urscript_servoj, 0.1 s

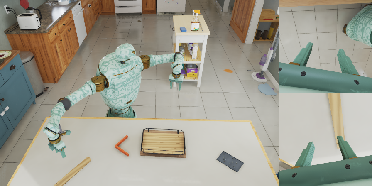R joints 93 86 -66 55 125 -125 92, 383 -727 172, 0 0 -100, 99 17 0, 56. L joints 98 68 -71 124 142 -129 -138, 429 302 182, 0 0 -100, -87 -49 -1, 62. Torso joints 213. Base. Camera 1413 -910 1305, -61 51 -60, 66 75 -4
servoj([1.6298, 1.4985, -1.1555, 0.9533, 2.1859, -2.1784, 1.6079]) # right
rq_move(124) # right
servoj([1.7167, 1.1824, -1.2400, 2.1723, 2.4726, -2.2430, -2.4060]) # left
rq_move(111) # left
set_torso([0.213])
set_base([0.000, 0.000, 0.0000])

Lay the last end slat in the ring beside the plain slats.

servoj([1.6294, 1.5019, -1.1556, 0.9570, 2.1873, -2.1778, 1.6081]) # right
servoj([1.7184, 1.1840, -1.2401, 2.1758, 2.4743, -2.2434, -2.4035]) # left
set_base([0.021, 0.022, 0.0000])
